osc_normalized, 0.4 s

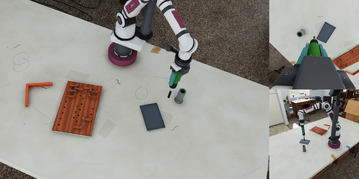R 235 345 239, -1 0 -100, 83 -55 -1, 34. Camera 1062 356 1255, -56 -13 -82, -37 92 11

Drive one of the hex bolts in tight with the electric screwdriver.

[0.432, -0.351, -0.050, -0.002, 0.000, -0.316, 0.99]
